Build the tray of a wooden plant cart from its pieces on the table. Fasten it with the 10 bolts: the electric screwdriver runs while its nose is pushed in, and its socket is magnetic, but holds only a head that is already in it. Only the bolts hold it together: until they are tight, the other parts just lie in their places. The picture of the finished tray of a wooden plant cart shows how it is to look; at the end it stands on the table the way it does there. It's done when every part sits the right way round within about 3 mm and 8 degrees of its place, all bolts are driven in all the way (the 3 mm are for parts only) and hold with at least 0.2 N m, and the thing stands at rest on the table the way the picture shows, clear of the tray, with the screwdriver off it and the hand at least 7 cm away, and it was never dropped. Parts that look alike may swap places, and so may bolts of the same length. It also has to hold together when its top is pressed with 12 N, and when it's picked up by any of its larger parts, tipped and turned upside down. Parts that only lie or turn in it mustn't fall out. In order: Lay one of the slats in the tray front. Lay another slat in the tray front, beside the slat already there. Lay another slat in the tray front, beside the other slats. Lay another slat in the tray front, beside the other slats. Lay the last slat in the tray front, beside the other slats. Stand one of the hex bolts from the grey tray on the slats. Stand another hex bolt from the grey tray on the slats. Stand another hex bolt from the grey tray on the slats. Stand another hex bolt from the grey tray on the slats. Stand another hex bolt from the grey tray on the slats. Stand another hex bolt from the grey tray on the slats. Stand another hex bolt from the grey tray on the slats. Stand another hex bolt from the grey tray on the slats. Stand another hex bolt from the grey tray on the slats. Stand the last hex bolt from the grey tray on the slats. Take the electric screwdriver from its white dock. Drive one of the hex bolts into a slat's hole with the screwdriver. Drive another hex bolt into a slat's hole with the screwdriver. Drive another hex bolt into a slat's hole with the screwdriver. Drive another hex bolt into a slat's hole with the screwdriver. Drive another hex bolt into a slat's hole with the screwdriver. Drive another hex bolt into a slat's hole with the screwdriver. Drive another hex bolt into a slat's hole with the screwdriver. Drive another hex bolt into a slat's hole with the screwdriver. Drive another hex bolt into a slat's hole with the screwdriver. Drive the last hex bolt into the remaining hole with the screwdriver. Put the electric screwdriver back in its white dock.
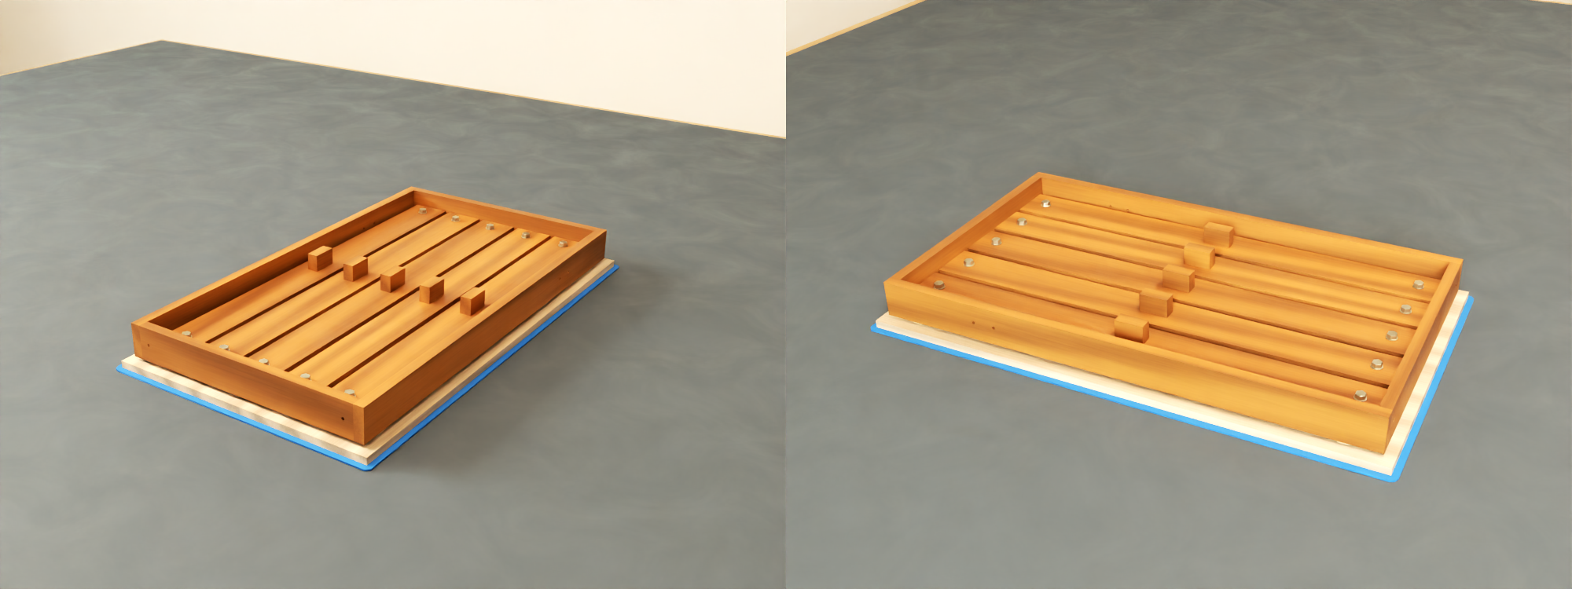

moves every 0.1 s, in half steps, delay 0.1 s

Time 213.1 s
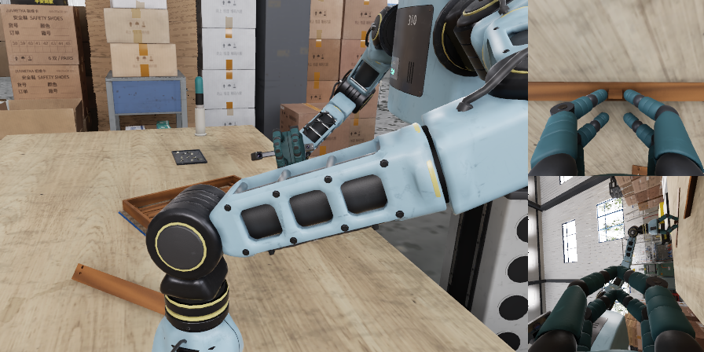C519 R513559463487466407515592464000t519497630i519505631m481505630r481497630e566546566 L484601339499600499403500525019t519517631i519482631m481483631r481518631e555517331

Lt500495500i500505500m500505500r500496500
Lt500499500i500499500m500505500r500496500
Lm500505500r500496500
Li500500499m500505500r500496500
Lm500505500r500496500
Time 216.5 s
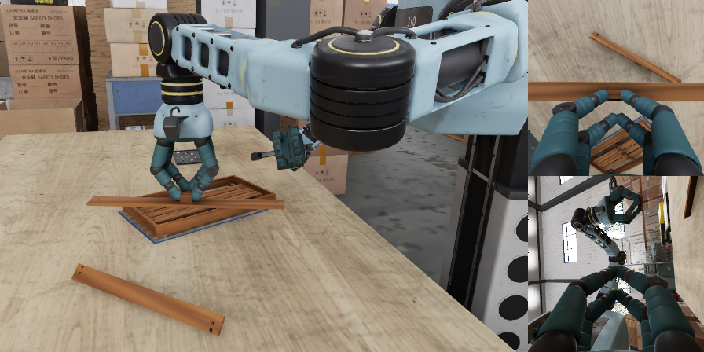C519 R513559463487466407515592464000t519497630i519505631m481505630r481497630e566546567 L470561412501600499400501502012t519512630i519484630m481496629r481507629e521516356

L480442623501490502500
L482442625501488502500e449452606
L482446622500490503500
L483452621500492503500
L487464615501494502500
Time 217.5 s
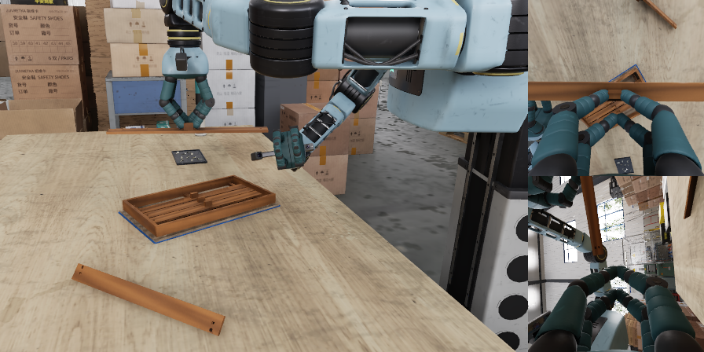C519 R513559464487466407515592464000t519497630i519505631m481505630r481497630e566546566 L464545458501600499400501492012t519512630i519484630m481496629r481507629e507504396

L501500528
Lt500487494
hold
hold
hold
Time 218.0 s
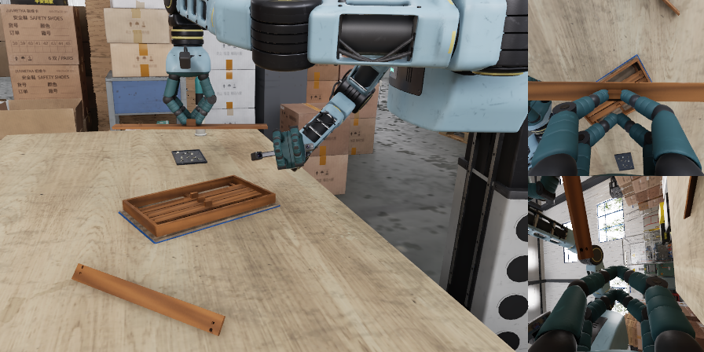C519 R513559464487466407515592464000t519497630i519505631m481505630r481497630e566546566 L464545465501600499400500492012t519512630i519484630m481496629r481507629e508503403

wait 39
Lt500488495
hold
hold
hold
Li500522489
hold
hold
Li500522490
hold
hold
hold
hold
hold
hold
hold
hold
hold
L503498495
L502498485
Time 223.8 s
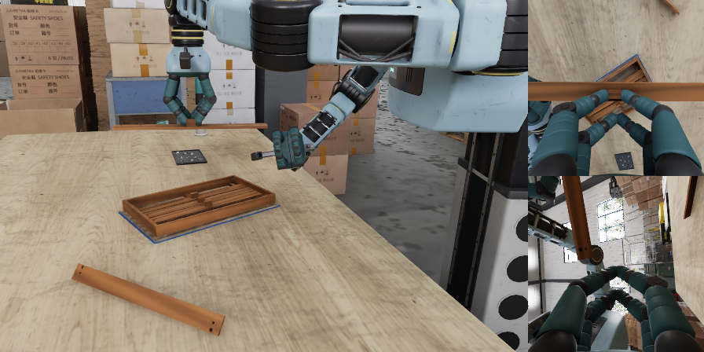C519 R513559464487466407515592464000t519497630i519505631m481505630r481497630e566546566 L464545465500600499400500492012t519512630i519484630m481496629r481507629e508503403

L502498466
L501498435
L503500407
L505504384500506500500
L510510377499516498500
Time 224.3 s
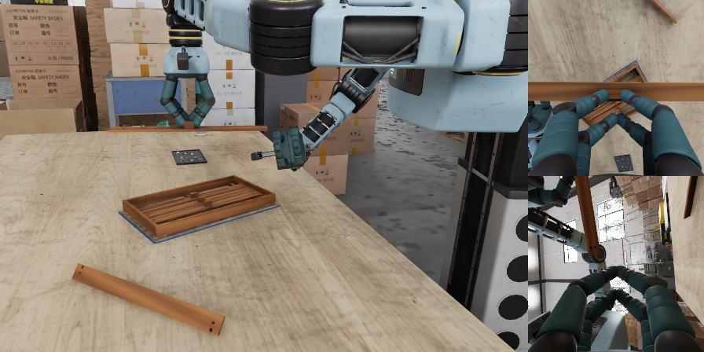C519 R513559464487466407515592464000t519497630i519505631m481505630r481497630e566546566 L464545457500600500400500492012t519512630i519484630m481496629r481507629e507504395

L516518385499534498500
L524528397499552498500
L533540410499574498500
L541550416499590498500
L545556418499602498500
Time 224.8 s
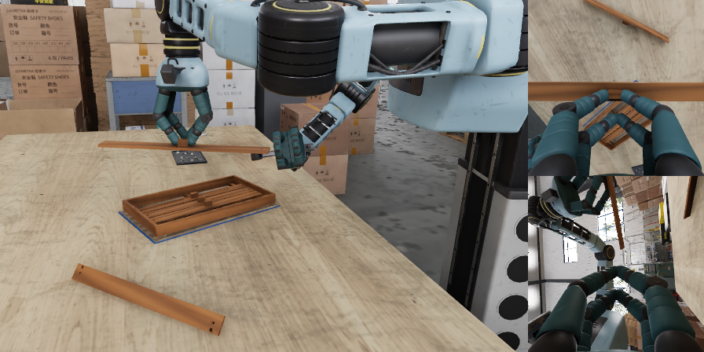C519 R513559463487466407515592464000t519497630i519505631m481505630r481497630e566546566 L466548438500600500401500511012t519512630i519484630m481496629r481507629e511508374

L548558418499606498500
L549558420499608498500
L549558420499610498500
L548558421499610498500
L546558422499610498500
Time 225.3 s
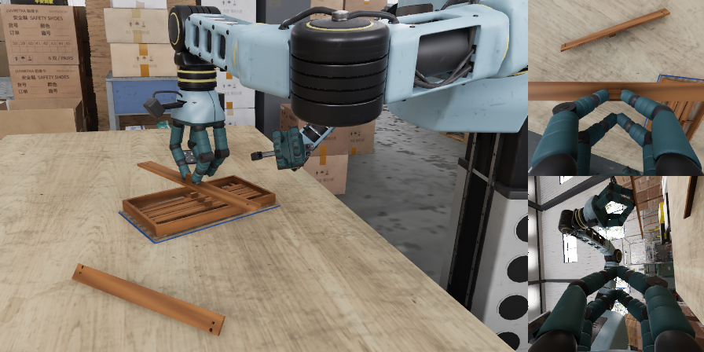C519 R513559463487466407515592464000t519497630i519505631m481505630r481497630e566546566 L475561420499600499435500576012t519512630i519484630m481496629r481507629e519513358

L546556425502606499500
L545554426502604499500
L545556426500604500500
L543556428500604500500
L541552432499600498500
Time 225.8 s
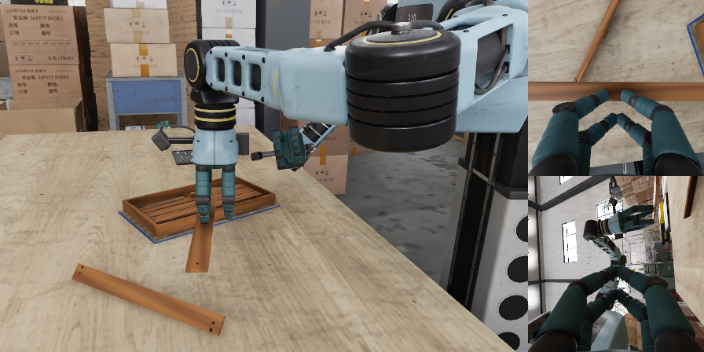C519 R513559463487466407515592464000t519497630i519505631m481505630r481497630e566546566 L484572405499600500501500600012t519512630i519484630m481496629r481507629e531515345

L537546439499588498500
L530534452500570500500
L524524466500548500500
L515514481500528500500
hold
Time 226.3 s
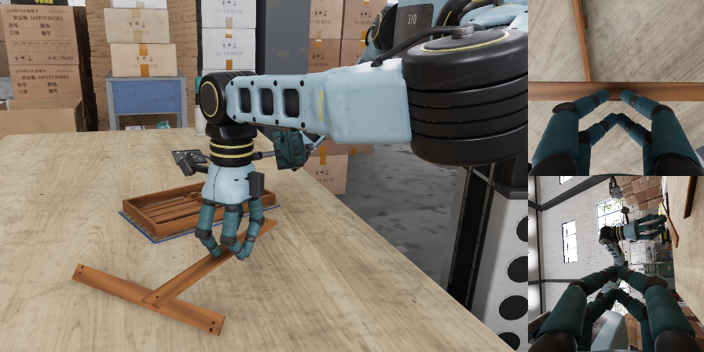C519 R513559463487466407515592464000t519497630i519505631m481505630r481497630e566546566 L490580394499600501554500584012t519512630i519484630m481496629r481507629e541515338

hold
hold
hold
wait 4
B501496497
B502486489
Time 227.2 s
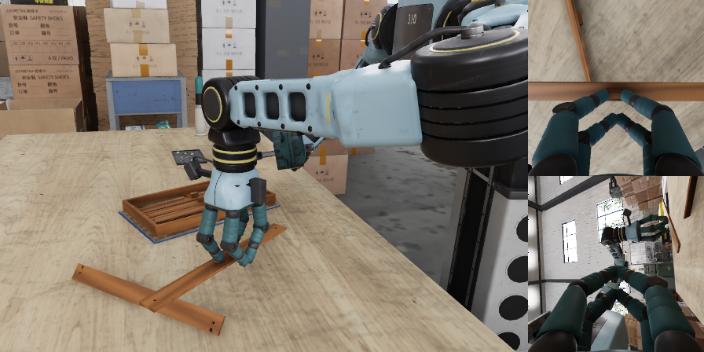C519 R513559463487466407515592464000t519497630i519505631m481505630r481497630e566546566 L491581393500600501559500581012t519512630i519484630m481496629r481507629e542515337

B503471479
B505458469
B506447461
B506440456
B506437454
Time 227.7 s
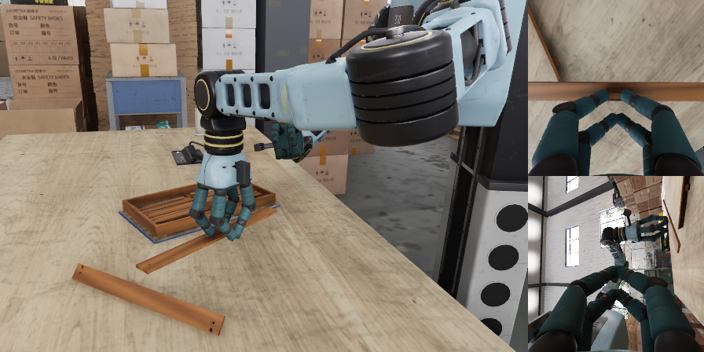C519 R512559486479466408512592463000t519497630i519505631m481505630r481497630e574546585 L484581418500600501566500575012t519512630i519484630m481496629r481507629e530515358

B507439455
B506445458
B505453465
B504465474
B503479484
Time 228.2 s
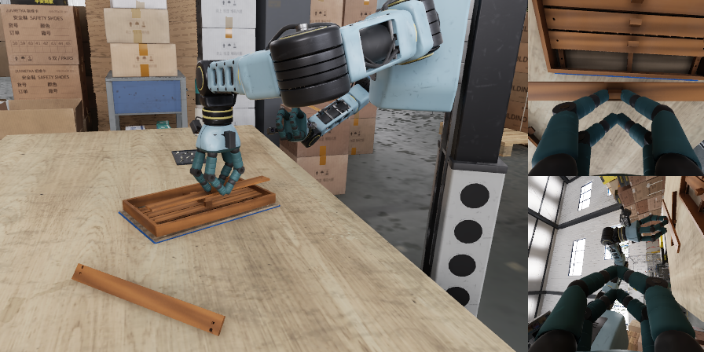C519 R516559529465466413506592461000t519497630i519505631m481505630r481497630e593546616 L478581466500600500576500565012t519512630i519484630m481496629r481507629e515515399

hold
hold
hold
hold
hold
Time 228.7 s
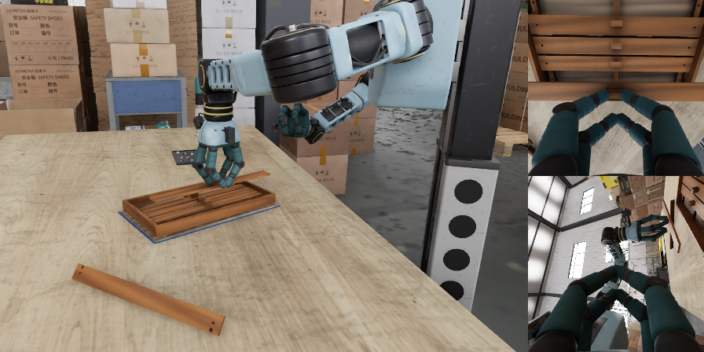C519 R518558535463466414505592462000t519497630i519505631m481505630r481497630e596546621 L478582473500600501578499562012t519512630i519484630m481496629r481507629e513515406

hold
hold
hold
hold
hold
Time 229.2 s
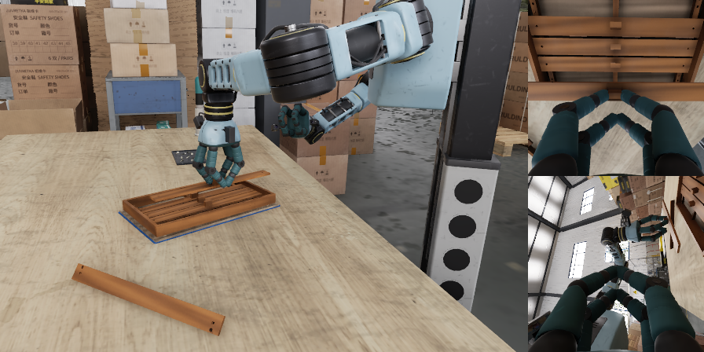C519 R518559536463466414505592462000t519497630i519505631m481505630r481497630e596546621 L478581474500600501578500562012t519512630i519484630m481496629r481507629e512515406

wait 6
L502504499
L502510499
L502520499
L500530500
L502532499
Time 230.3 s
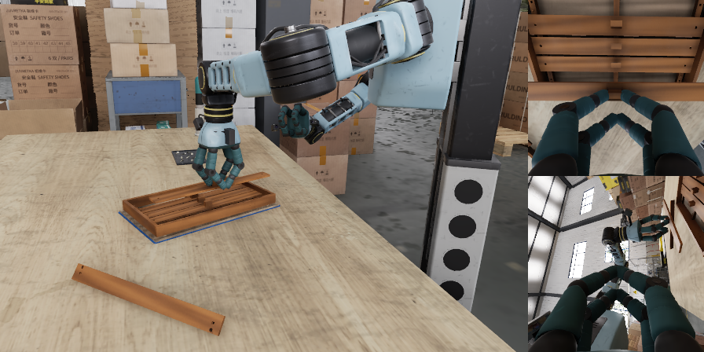C519 R518559536463466414505592462000t519497630i519505631m481505630r481497630e596546621 L478583474500600501578500562012t519512630i519484630m481496629r481507629e513515406

L502526499
L502516499
hold
hold
hold
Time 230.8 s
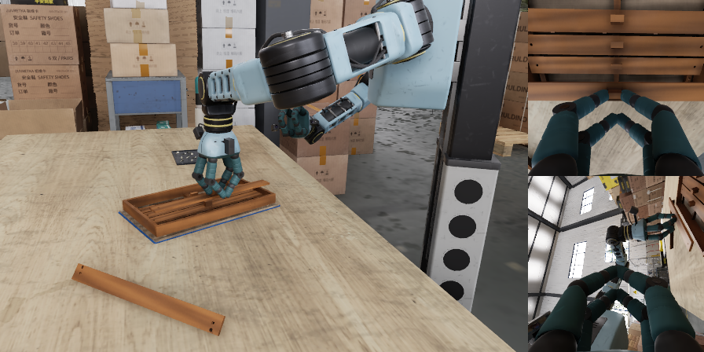C519 R518559536463466414505592462000t519497630i519505631m481505630r481497630e596546621 L478587473500600501578500562012t519512630i519484630m481496629r481507629e512517407

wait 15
L503500500
L504506502503500495500
L505516503506500489500
L505522503509500486500
L504524502509502489500
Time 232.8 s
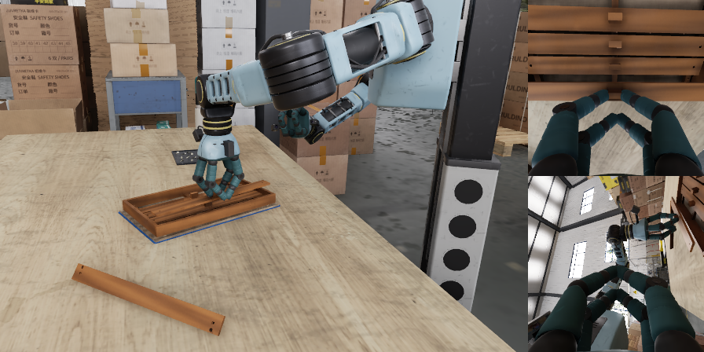C519 R518559536463466414505592462000t519497630i519505631m481505630r481497630e596546621 L478589474503600503578496562012t519512630i519484630m481496629r481507629e512517407

L500520497
L496516495
L496514495498500501500
L499514498497500505500
L503514500494500508500
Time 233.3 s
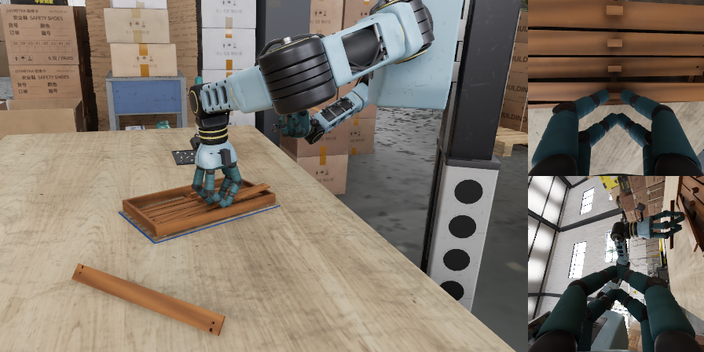C519 R518559536463466414505592462000t519497630i519505631m481505630r481497630e596546621 L478593473507600505578491562012t519512630i519484630m481496629r481507629e512519407

L504514502494500511500
L504512502492500509500
L504510502494500508500
L504510502
L504508502
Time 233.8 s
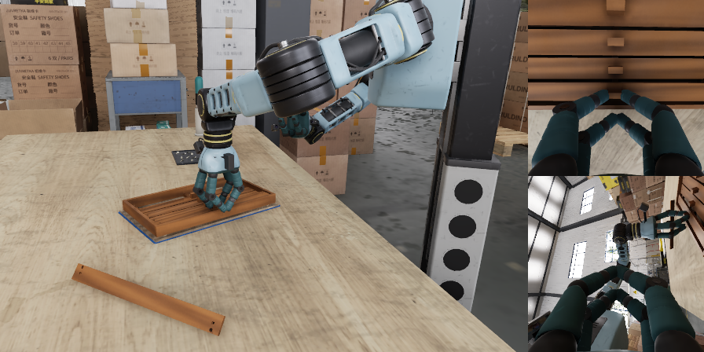C519 R518559536463466414505592462000t519497630i519505631m481505630r481497630e596546621 L478595474501600501578498562012t519512630i519484630m481496629r481507629e512520408

L503508500
L503506500
hold
Lt500490496i500518492m500514492r500486493
Rm500480488 Lt500497499i500505498m500504498r500495498
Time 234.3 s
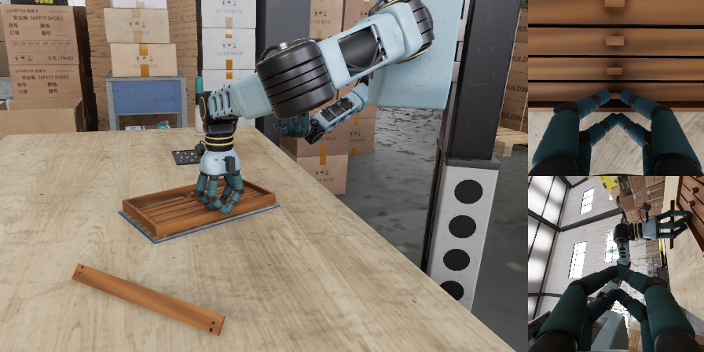C519 R518559536463466414505592462000t519498630i519505631m481504630r481497630e596546621 L478597474500600501578499562008t519511630i519486630m481497629r481506629e512520409

Lt500502500i500497500m500498500r500502500
Lt500504500i500495500m500496500r500504500
Lt500506500i500494500m500495500r500506500
Lt500510501i500490501m500485501r500512501
Lt500507501i500494501m500486502r500511501
Li500499501m500488502
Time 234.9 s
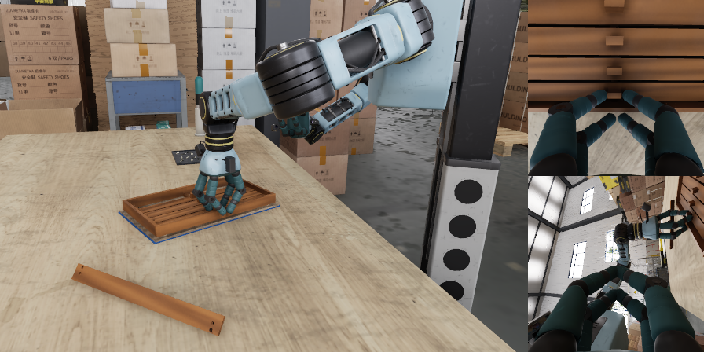C519 R518559536463466414505592462000t519498630i519505631m481504630r481497630e596546621 L478597474500600501578499562023t519518630i519479630m481490629r481513630e512520409

Lr500505501
L502498499
L500492500
L500474500m500499500
L498456501
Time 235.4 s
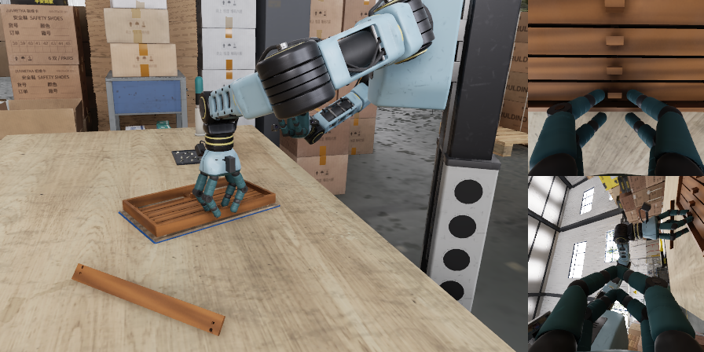C519 R518559536463466414505592462000t519498630i519505631m481504630r481497630e596546621 L478597474500600501578499562028t519522631i519478631m481479631r481521631e512520409

L498446501
L500448500
L500464500
L503480500
hold
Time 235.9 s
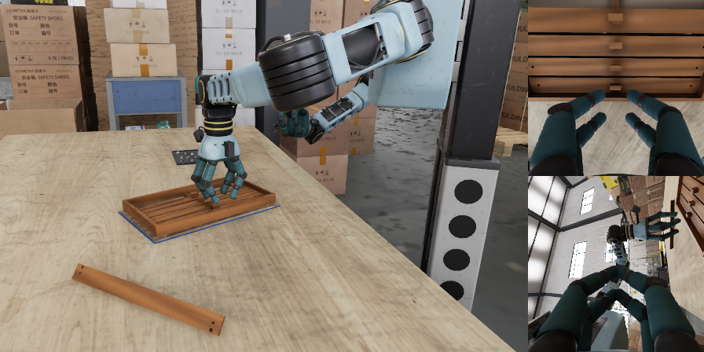C519 R518559536463466414505592462000t519498630i519505631m481504630r481497630e596546621 L478588474500600501578499562028t519522631i519478631m481478631r481522631e512518407

hold
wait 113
L500496497500498500500
L502490493500496500500t500501500i500499500m500499500r500501500
L500484482500486500500
L497480466500472500500t500501500m500499500
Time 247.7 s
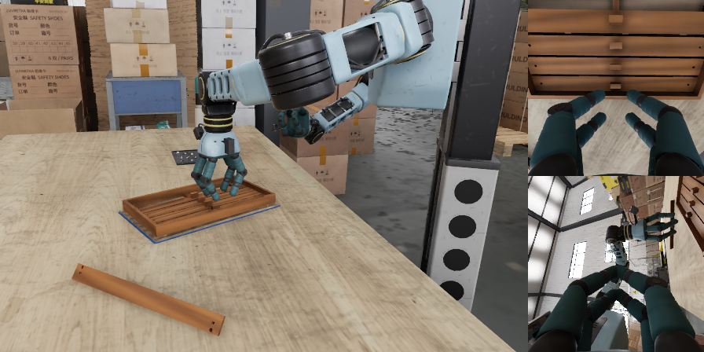C519 R518559536463466414505592462000t519498630i519505631m481504630r481497630e596546621 L478587474500600501578499563028t519522631i519478631m481478631r481522631e512517407

L488480441500452500500r500501500
L482484415500430500500
L475488392500412500500
L470490378497402500500
L468488369497396500500
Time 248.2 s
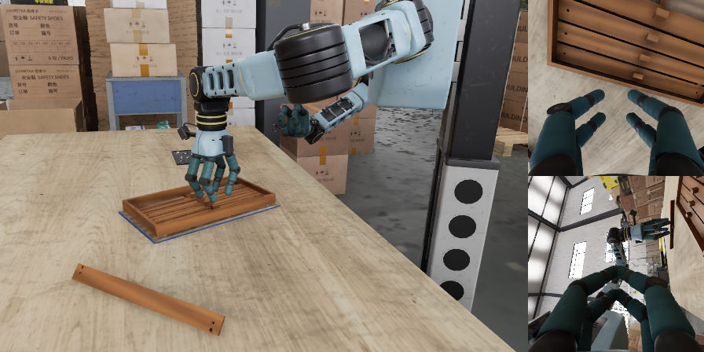C519 R518559536463466414505592462000t519498630i519505631m481504630r481497630e596546621 L475584462500600501553499585030t519523631i519477631m481477631r481523631e518514401

L469488368497394500500
L469488370498394501500
L469488373498396501500
L469490373498398501500
L467492372497396500500
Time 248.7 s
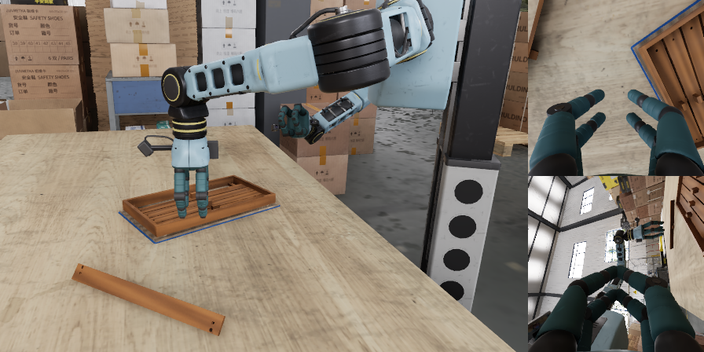C519 R518559536463466414505592462000t519498630i519505631m481504630r481497630e596546621 L468582437500600501485500599030t519523631i519477631m481477631r481523631e528509394

L470496372497398500500
L472498373498400501500
L476504388498412501500
L481514408498428501500
L487526437498450501500
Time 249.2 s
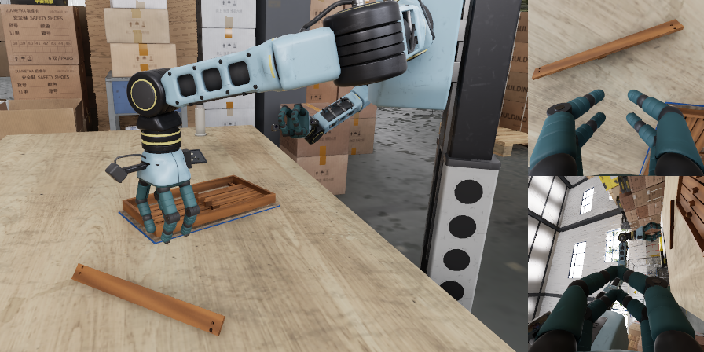C519 R518559536463466414505592462000t519498630i519505631m481504630r481497630e596546621 L461582413501600500426500568030t519523631i519477631m481477631r481523631e532507392

L492536464498470501500
L495536486
L499530498498494501500
L501520502
hold
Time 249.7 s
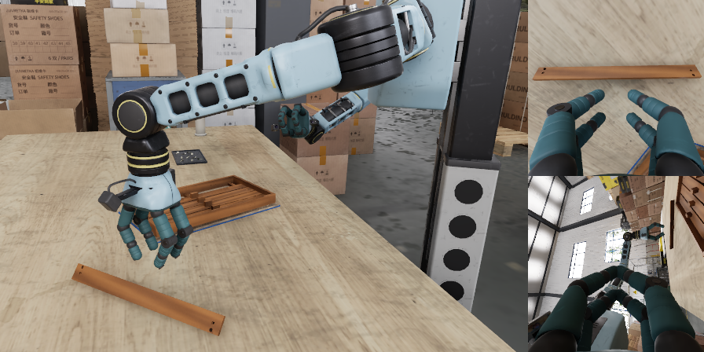C519 R518559536463466414505592462000t519498630i519505631m481504630r481497630e596546621 L458588405501600500413500549030t519523631i519477631m481477631r481523631e530509392

hold
hold
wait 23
L501500502
L501510504
L501520507500498500500
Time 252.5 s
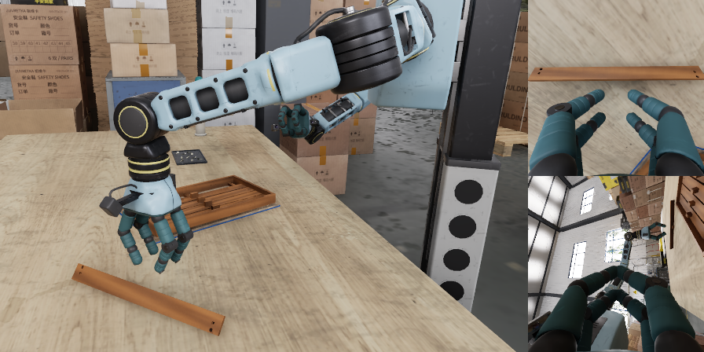C519 R518559536463466414505592462000t519498630i519505631m481504630r481497630e596546621 L458589405500600500413500549030t519523631i519477631m481477631r481523631e530509393

L501534510
L501544510498496501500
L501548507
L501544504
L503536503e487506509
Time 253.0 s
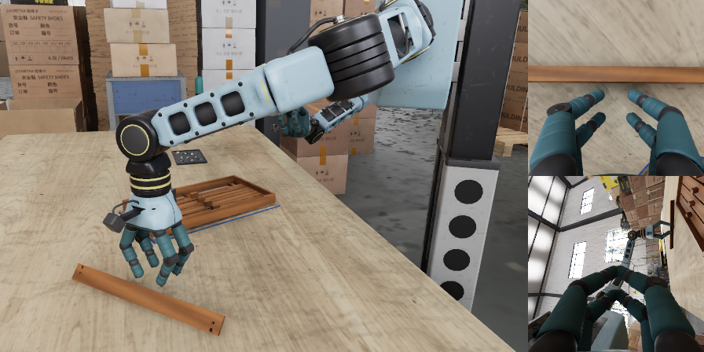C519 R518559536463466414505592462000t519498630i519505631m481504630r481497630e596546621 L458597406500600499412501547030t519523631i519477631m481477631r481523631e528512394

L503526500
L500516494
L497506487
L493498483
L491492481
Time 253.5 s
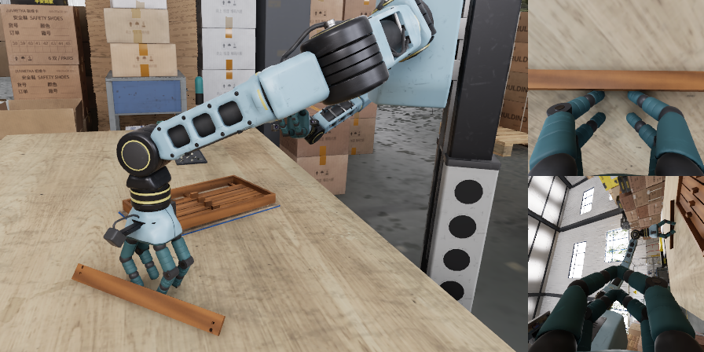C519 R518559536463466414505592462000t519498630i519505631m481504630r481497630e596545621 L458601405500600499412500547030t519523631i519477631m481477631r481523631e526513395

L491488481
L491484484
L491484484
L491484484
L491488481
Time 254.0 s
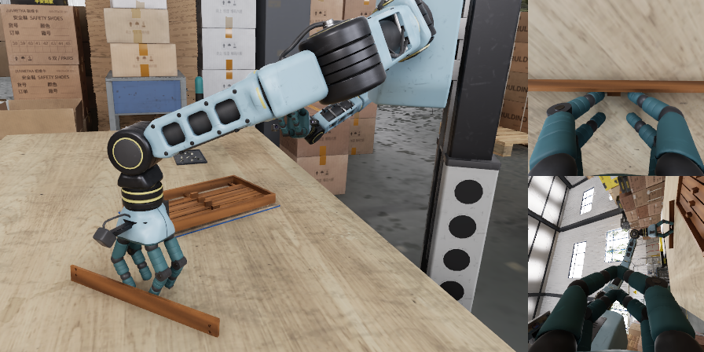C519 R518559536463466414505592462000t519498630i519505631m481504630r481497630e596545621 L455599402500600499412500547030t519523631i519477631m481477631r481523631e526513396

L493490480
L493492480
L491490481
L493480483
L494466487
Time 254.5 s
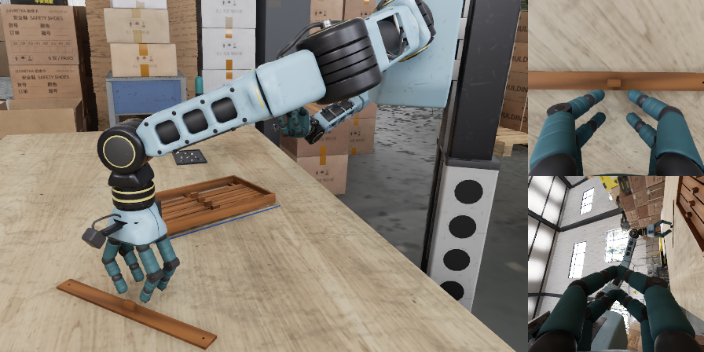C519 R518559536463466414505592462000t519498630i519505631m481504630r481497630e596545621 L453598398500600500412500547030t519523631i519477631m481477631r481523631e525513396

L496458490
L498456491500500500500
L500468494
hold
hold
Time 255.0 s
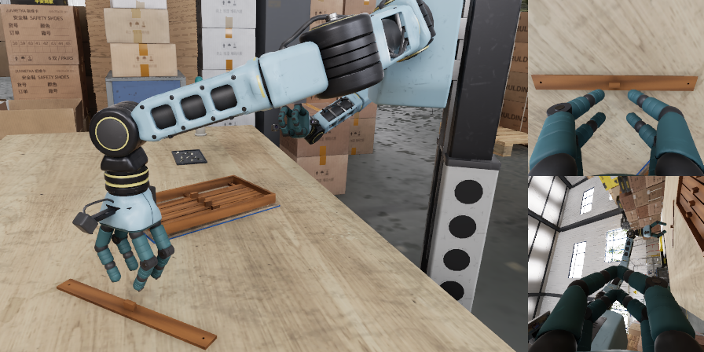C519 R518559536463466414505592462000t519498630i519505631m481504630r481497630e596545621 L452591396500600499412500547030t519523631i519477631m481477631r481523631e525511396

hold
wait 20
L503502500
L503512500
L504524502
L504536502
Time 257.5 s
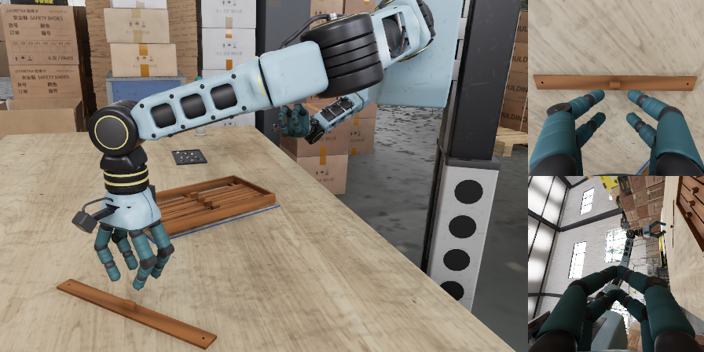C519 R518559536463466414505592462000t519498630i519505631m481504630r481497630e596545621 L453591396500600500412500547030t519523631i519477631m481477631r481523631e525511396

L506544500
L506542500
L506534500
L504524502
L501516502
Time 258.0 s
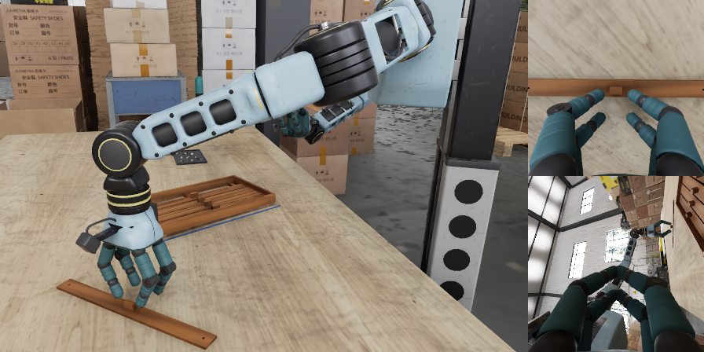C519 R518559536463466414505592462000t519498630i519505631m481504630r481497630e596545621 L453599395500600500412501547030t519523631i519477631m481477631r481523631e524514397

hold
hold
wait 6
Lt500495500i500505500m500505500r500495500
L502498499
Lt500495500i500505500m500505500r500495500
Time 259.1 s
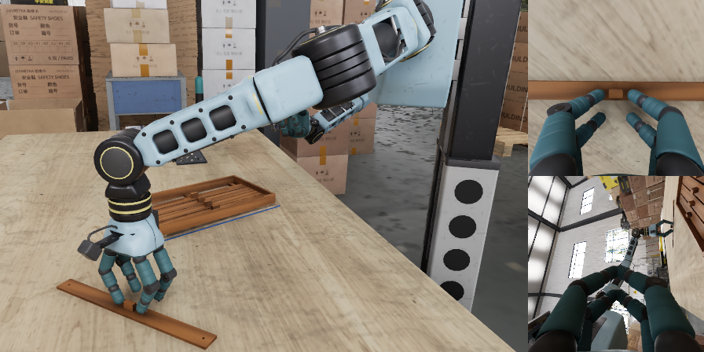C519 R518559536463466414505592462000t519498630i519505631m481504630r481497630e596545621 L453601396500600500412500547028t519522631i519478631m481478631r481522631e523515398

Lt500495500i500505500m500505500r500495500
Lt500495500i500505500m500505500r500495500
Lt500495500i500505500m500505500r500495500
Lt500499500i500500499m500505500r500495500
Lm500505500r500495500
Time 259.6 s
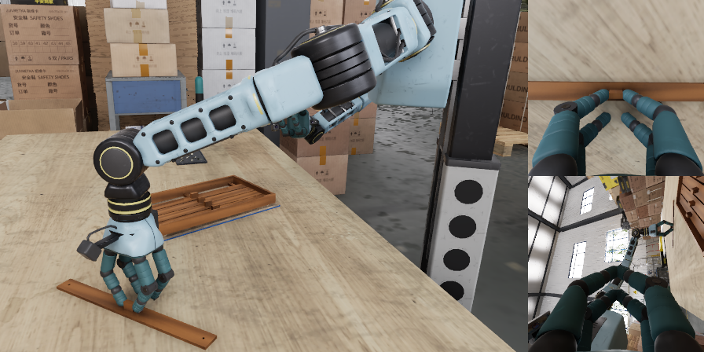C519 R518559536463466414505592462000t519498630i519505631m481504630r481497630e596545621 L453601395500600500412500547015t519515631i519484632m481486631r481515631e523515398

L503498500m500505500r500495500
Lm500505500r500495500
Li500499501m500505500r500495500
Lm500503500r500497500
L501498502t500493497i500508497m500508496r500493496
